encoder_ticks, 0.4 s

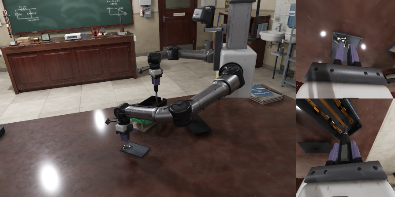R joints 91 17 -83 96 92 -98 46, 499 -7 243, 0 -1 -100, 55 -84 0, 29. L joints 70 48 -77 69 79 -84 2, 614 415 63, 1 1 -100, -30 -95 -2, 14. Torso joints 263. Base. Camera 248 1432 779, 19 -89 -41, -98 -19 -6
3088,2245,1104,3139,3097,937,2568,29,2850,2598,1175,2830,2942,1094,2072,14,263,0,0,2048

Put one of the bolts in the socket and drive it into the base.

3078,2247,1099,3146,3087,946,2571,0,2850,2599,1175,2833,2942,1094,2073,14,263,0,0,2048
